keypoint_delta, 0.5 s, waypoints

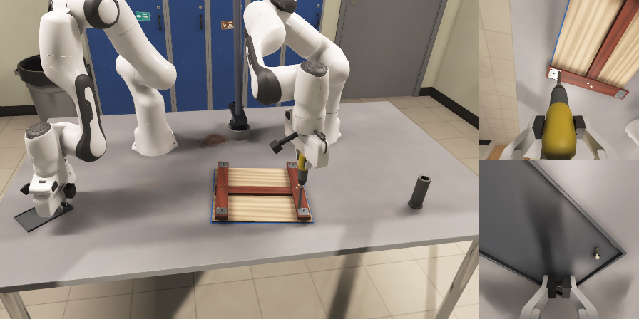R -559 800 924, 0 100 -1, 1 1 100, 6. L 200 594 906, 2 100 1, -33 0 94, 34. Camera 1576, 1 55 84, 100 -2 0

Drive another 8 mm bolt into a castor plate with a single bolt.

R500499500501501505501501496 L499499500513500468491500532
